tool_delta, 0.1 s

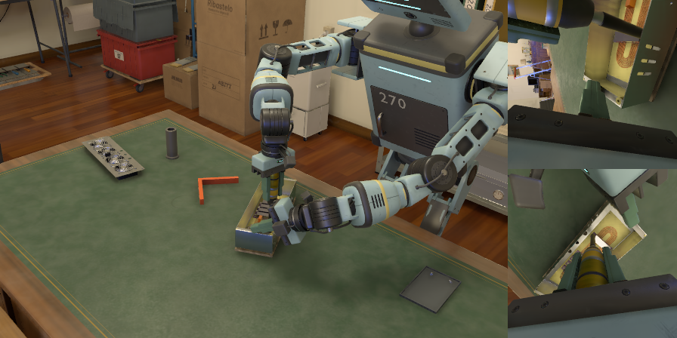R 65 773 1274, 1 100 -3, -77 -1 -63, 32. L 23 837 1200, -79 48 37, 44 88 -21, 0. Base. Camera 918, 1 48 88, 100 -2 0

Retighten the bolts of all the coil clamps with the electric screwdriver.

R500500504501500500468 L501509504498500500501 B500500500
